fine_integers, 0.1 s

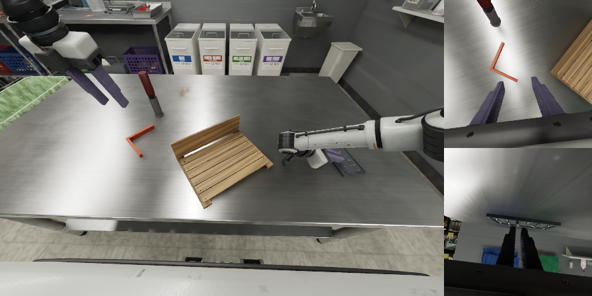R 493 -435 34, 10 -90 -41, 99 11 0, 11. L 514 329 255, 20 -4 -98, -17 -98 1, 56. Base. Head 2 51. Camera 146 2 501, 63 2 -78, 3 -100 0
49317,-43514,3382,14185,15811,-9104,1099,51393,32919,25506,30880,-2704,3211,5612,0,0,0,292,8877

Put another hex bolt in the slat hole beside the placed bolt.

49438,-44211,3282,14185,15812,-9104,1099,51393,32920,25505,30881,-2705,3211,5612,1,1,1,275,8877
